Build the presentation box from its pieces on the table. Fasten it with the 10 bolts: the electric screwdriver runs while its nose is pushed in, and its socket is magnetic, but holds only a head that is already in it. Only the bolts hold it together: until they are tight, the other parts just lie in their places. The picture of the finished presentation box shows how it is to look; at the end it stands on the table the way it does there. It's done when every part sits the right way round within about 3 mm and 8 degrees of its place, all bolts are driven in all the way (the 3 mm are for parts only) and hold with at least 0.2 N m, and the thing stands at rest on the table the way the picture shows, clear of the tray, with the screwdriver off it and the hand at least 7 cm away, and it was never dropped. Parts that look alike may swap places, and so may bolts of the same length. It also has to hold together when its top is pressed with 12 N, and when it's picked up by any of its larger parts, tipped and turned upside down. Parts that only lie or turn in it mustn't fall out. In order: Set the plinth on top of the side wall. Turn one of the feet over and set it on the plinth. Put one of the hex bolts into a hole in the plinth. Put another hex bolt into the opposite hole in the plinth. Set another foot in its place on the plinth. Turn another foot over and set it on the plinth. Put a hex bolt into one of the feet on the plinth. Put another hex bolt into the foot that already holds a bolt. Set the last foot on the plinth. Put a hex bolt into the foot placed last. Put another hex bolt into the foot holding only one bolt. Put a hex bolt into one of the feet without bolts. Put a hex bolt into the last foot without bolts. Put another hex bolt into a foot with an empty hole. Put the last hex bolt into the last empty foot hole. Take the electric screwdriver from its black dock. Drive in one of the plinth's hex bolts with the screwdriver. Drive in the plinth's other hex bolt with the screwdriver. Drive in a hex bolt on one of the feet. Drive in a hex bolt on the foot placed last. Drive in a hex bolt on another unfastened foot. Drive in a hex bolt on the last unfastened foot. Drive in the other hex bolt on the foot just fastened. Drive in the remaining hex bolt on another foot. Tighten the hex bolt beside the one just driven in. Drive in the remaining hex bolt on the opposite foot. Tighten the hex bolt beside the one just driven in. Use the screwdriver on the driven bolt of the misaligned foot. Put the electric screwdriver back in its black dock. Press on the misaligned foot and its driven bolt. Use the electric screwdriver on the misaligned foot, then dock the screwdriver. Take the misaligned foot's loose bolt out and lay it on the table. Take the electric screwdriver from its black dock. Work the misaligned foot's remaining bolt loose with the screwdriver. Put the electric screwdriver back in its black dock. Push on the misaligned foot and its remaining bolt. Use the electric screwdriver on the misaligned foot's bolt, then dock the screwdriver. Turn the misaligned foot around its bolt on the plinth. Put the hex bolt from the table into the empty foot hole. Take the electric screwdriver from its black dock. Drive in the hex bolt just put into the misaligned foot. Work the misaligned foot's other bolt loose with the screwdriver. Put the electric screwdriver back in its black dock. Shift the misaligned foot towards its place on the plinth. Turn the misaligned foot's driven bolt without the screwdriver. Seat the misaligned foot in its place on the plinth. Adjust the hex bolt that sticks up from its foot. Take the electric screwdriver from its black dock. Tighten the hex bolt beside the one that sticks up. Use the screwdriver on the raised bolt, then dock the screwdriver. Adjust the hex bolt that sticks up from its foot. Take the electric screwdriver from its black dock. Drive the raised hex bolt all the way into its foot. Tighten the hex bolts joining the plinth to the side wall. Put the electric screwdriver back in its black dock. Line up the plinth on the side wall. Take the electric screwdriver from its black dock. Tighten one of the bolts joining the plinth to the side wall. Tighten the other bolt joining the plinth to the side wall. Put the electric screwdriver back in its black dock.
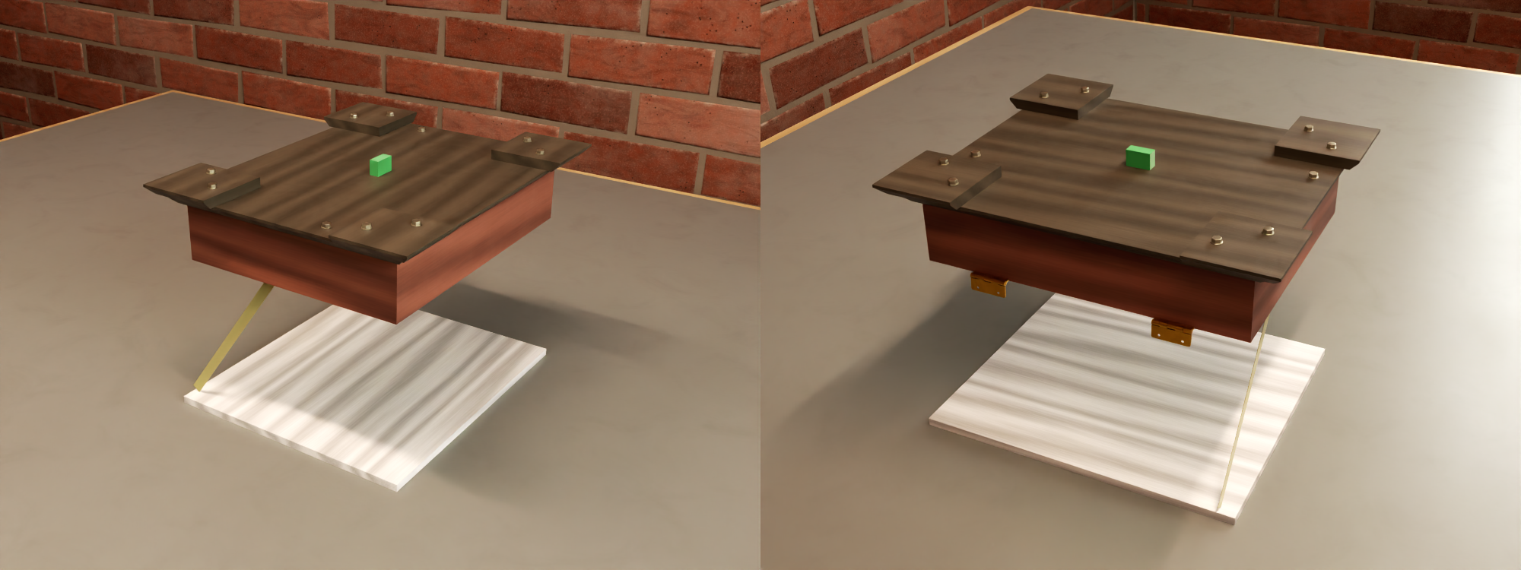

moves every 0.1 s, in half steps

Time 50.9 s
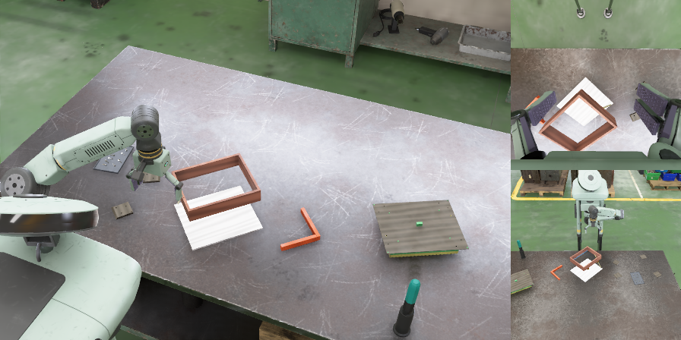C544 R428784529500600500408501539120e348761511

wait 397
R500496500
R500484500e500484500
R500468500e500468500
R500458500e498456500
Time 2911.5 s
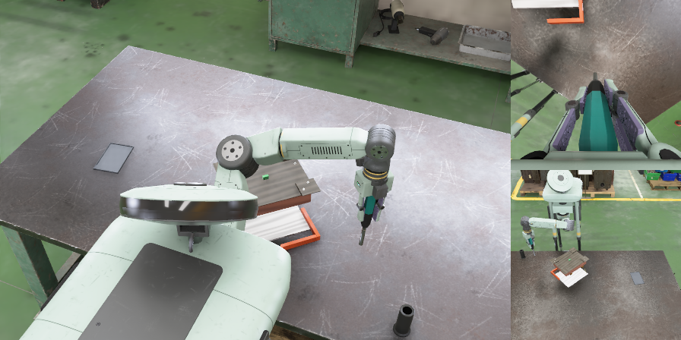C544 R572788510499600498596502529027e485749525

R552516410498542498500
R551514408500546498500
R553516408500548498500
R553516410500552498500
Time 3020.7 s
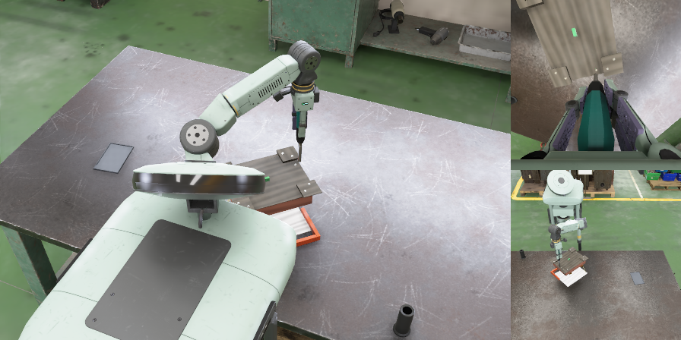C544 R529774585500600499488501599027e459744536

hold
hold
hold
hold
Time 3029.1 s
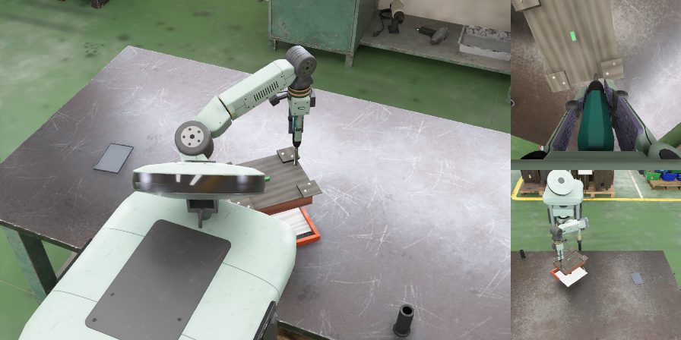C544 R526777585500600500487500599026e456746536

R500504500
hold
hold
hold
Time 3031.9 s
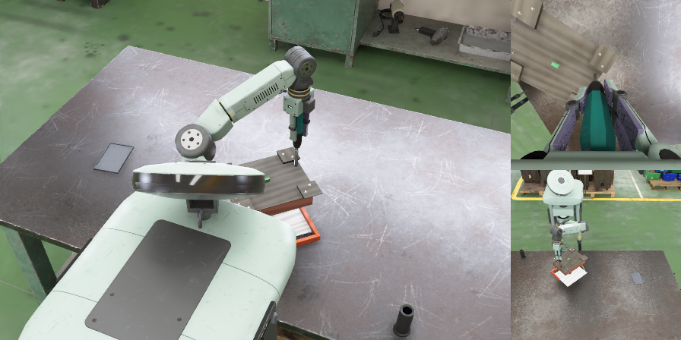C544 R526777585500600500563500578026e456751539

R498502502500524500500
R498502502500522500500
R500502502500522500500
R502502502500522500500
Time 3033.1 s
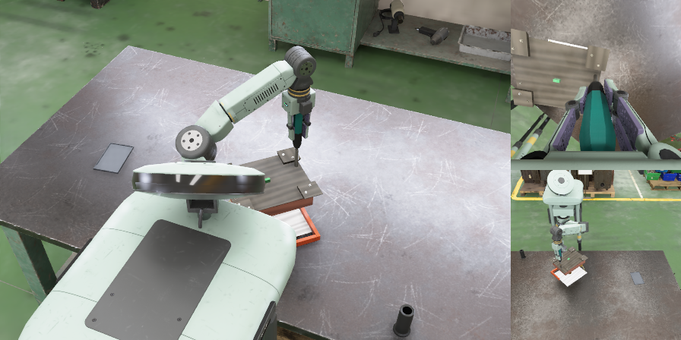C544 R526778585500600500586500552026e456753540

R500502502500498500500
R502502502500490500500
R502502500500480500500
R502502498500476500500
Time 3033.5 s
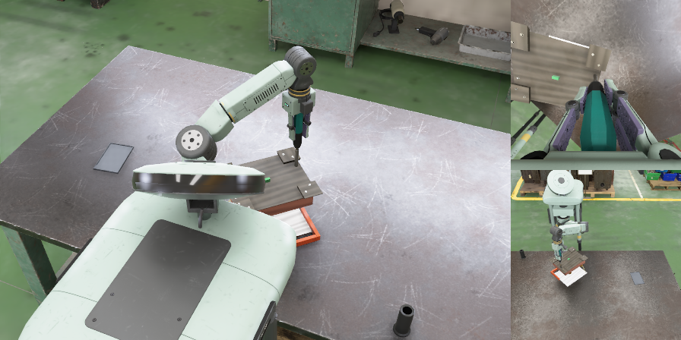C544 R526778585500600500581500559026e456752540

R500502498500476500500
R498502500500476500500
R498502500500474500500
R498502500500476500500
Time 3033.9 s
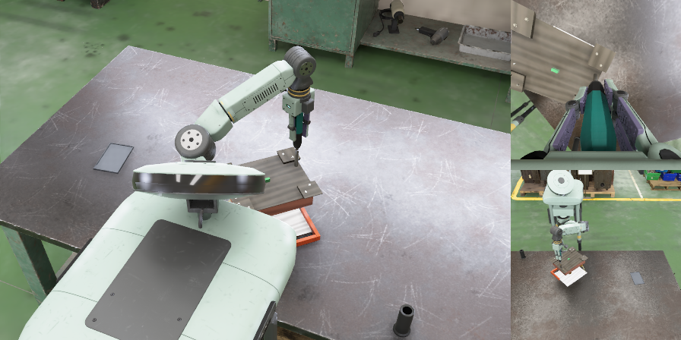C544 R526778585500600499569501572026e456751539

R498502502500476502500
R498504502500476502500
R500502502500476500500
R502502502500476500500
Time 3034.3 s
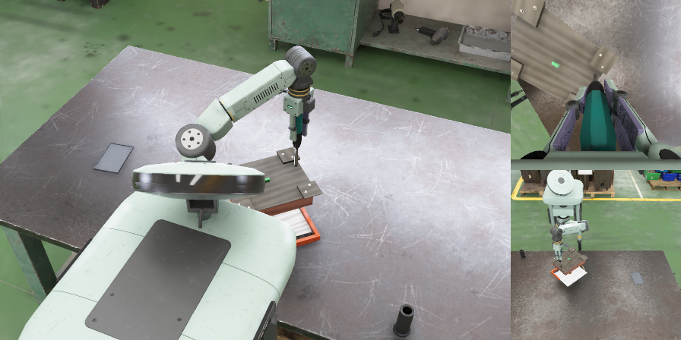C544 R526777585500600499556501583026e456750539

R502502502500476500500
R502502500502476500500
R500502500500476498500
R500502500500476500500e496504501
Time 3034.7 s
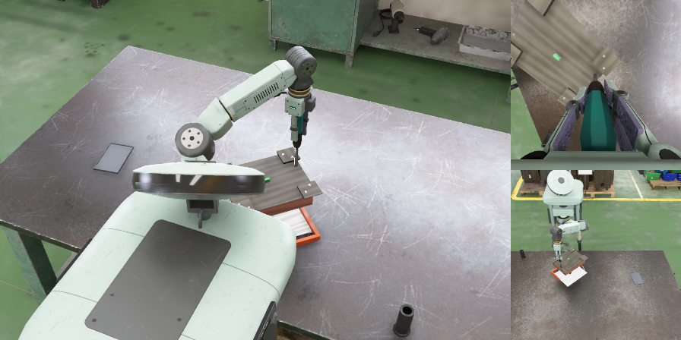C544 R526778585499600499541501591026e456749538

R502502502500478498500
R504502499502478500500
R500502498500478500500
R498502500500478498500
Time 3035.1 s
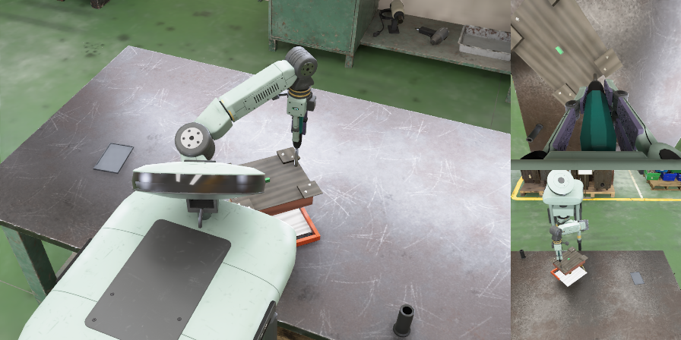C544 R526778585500600500527500596026e456749538

R498502500500478498500
R498502502500478500500
R500502502500476500500
R501502504500476500500
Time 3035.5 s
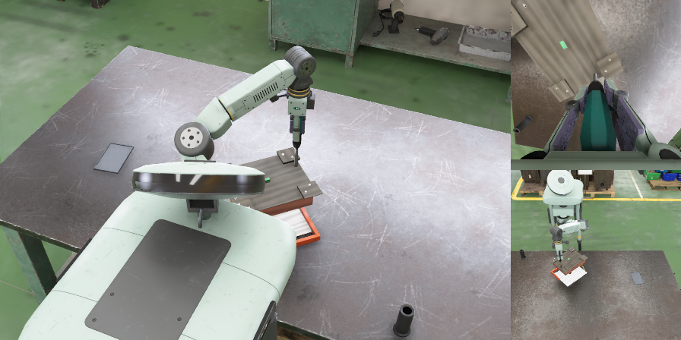C544 R526777585500600499513501599027e456748538

R501502504502478500500
R502502502500478500500
R502504502502478500500
R504502499504478499500
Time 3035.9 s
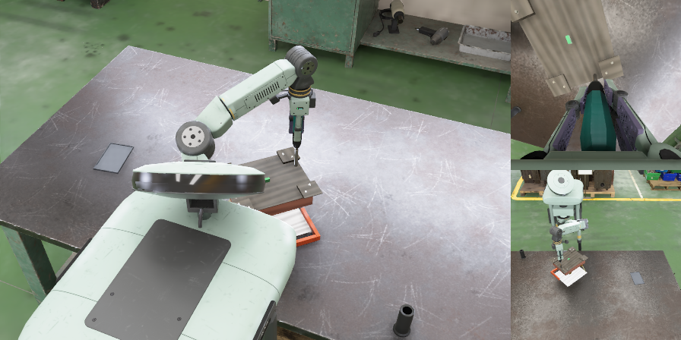C544 R526778585499600499497501600026e456747537

R500502500502480498500
R500504502
R500502502
R500502500
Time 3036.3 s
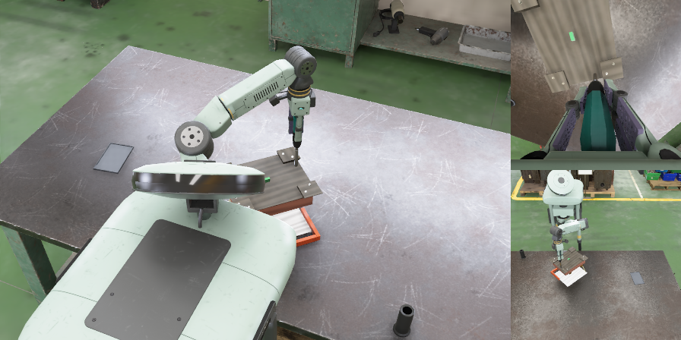C544 R526777585500600499488501599026e456746537

hold
R500504500
R500502500
hold
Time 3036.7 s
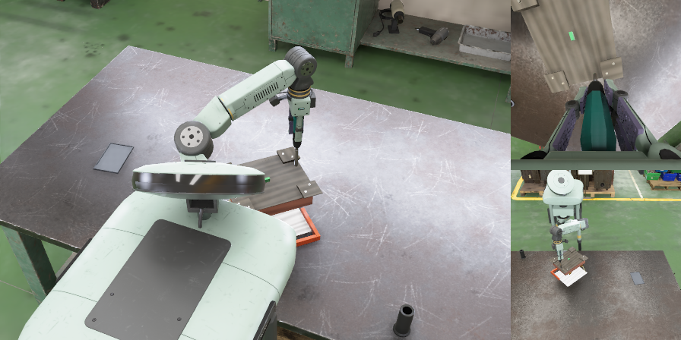C544 R526778585500600500488500599027e456746537

hold
hold
hold
hold
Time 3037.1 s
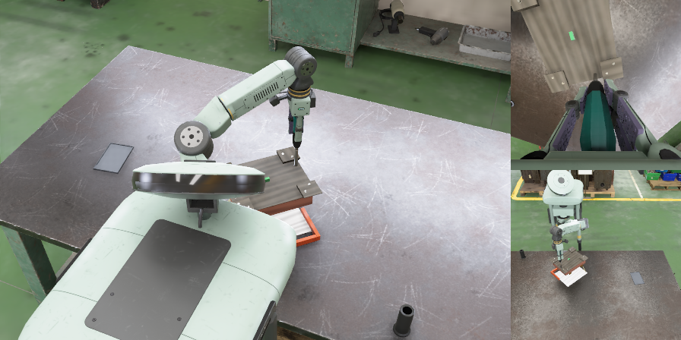C544 R526778585500600500488500599026e456746537

hold
hold
hold
hold
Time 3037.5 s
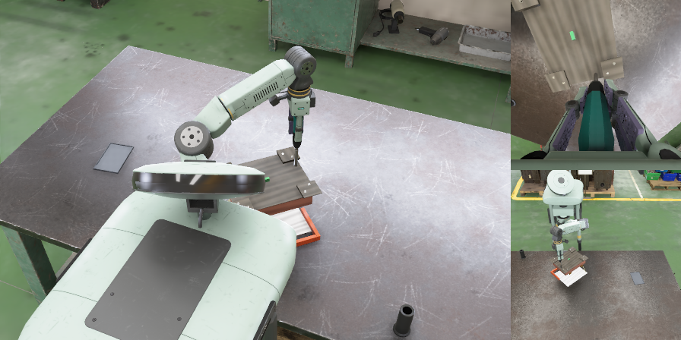C544 R526778585500600499488501599027e456746537

R500502502
R498502502500498500500
hold
R500502500
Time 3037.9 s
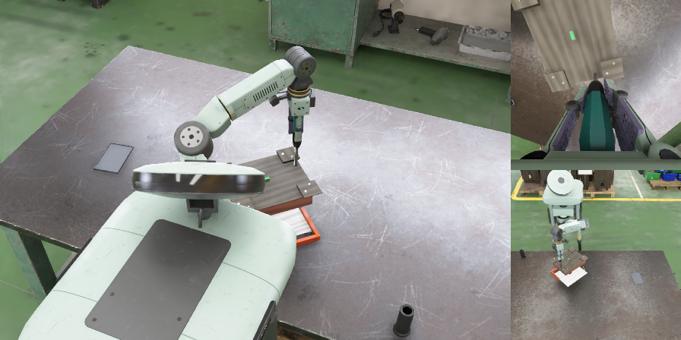C544 R526778585501600499487501599026e455746537

hold
hold
hold
hold
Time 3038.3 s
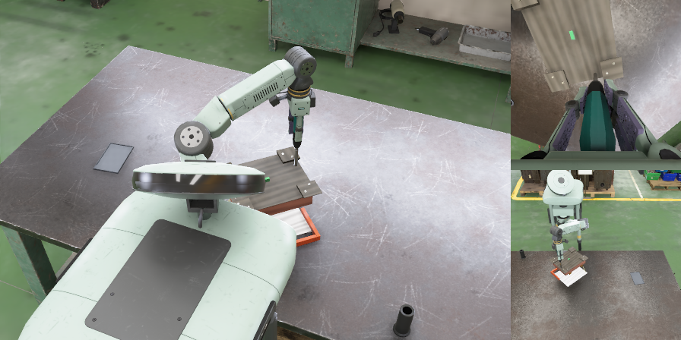C544 R526778585500600500487500599026e455746537

R500504500
R500502500
hold
hold
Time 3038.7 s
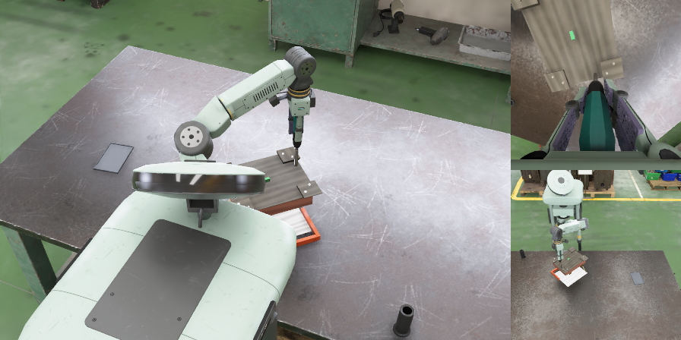C544 R526778585500600500487500599026e455746537

hold
hold
hold
hold
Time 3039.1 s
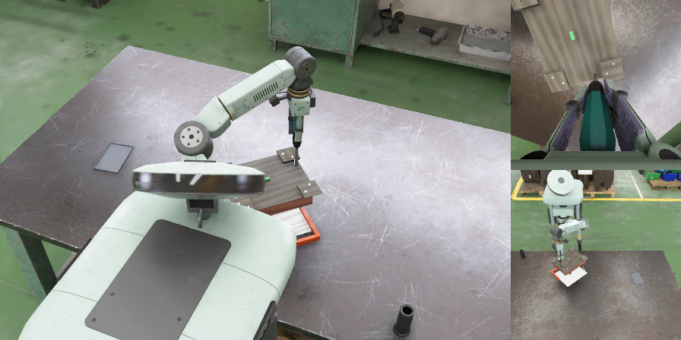C544 R526778585500600500487500599027e455746537

hold
hold
hold
hold
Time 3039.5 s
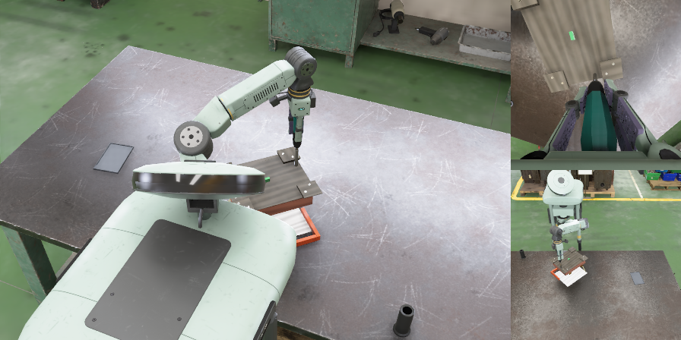C544 R526778585500600501487499599027e455746537

hold
hold
hold
R500498502
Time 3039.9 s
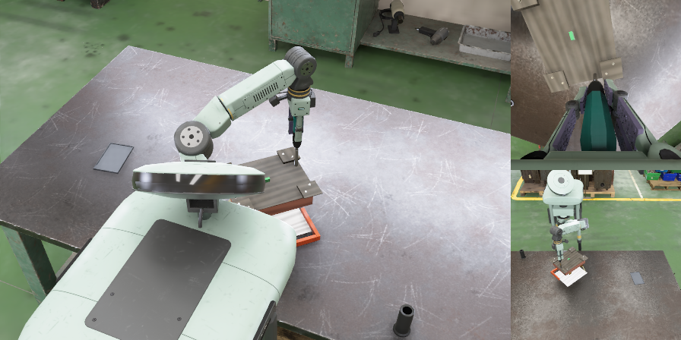C544 R526778585500600500487500599026e455746537

R500492500
R502484500
R506476499
R510476500
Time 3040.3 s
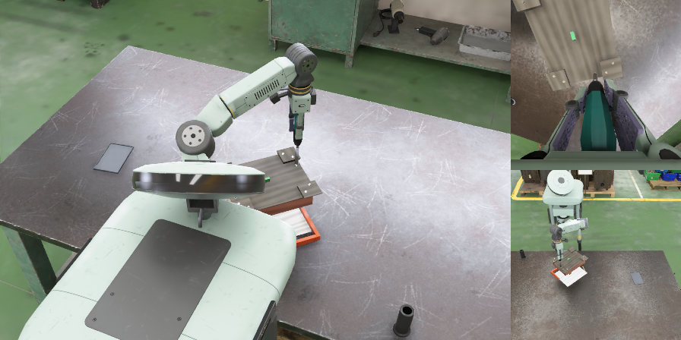C544 R527775585500600500487500599027e457745536

R512484500
R508492501
hold
hold
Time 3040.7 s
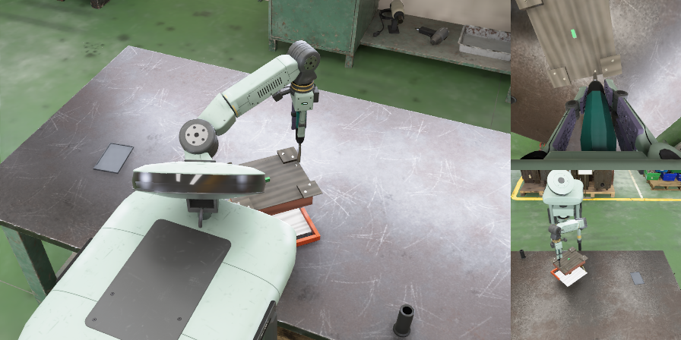C544 R528773585500600500487500599027e459744536

hold
hold
hold
hold
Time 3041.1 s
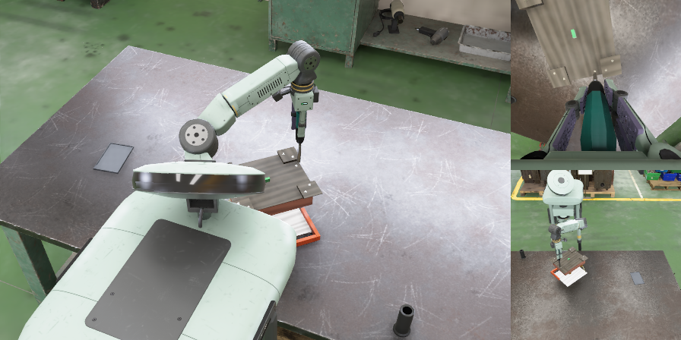C544 R528773585500600500487500599027e459744536

hold
hold
hold
hold
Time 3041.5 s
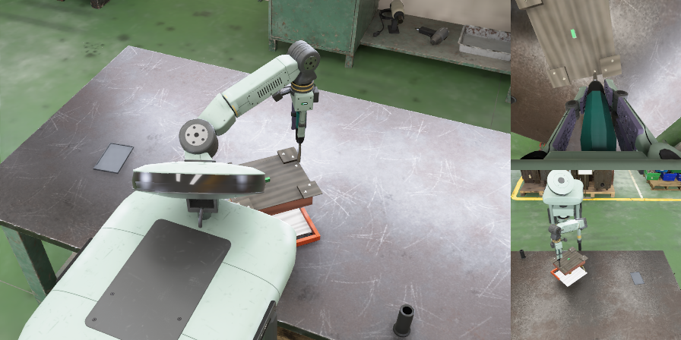C544 R528773585500600500487500599027e459744536

hold
hold
hold
hold
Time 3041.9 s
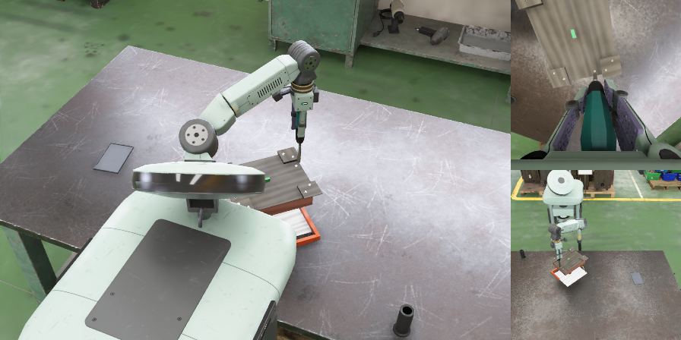C544 R528773585500600500487500599027e459744536

hold
hold
hold
hold
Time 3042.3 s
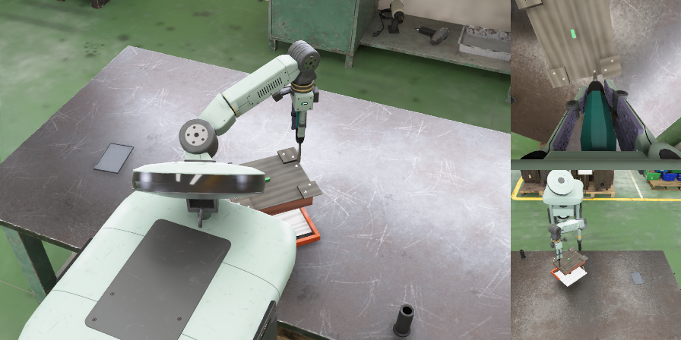C544 R528773585500600500487500599027e459744536

hold
hold
hold
hold
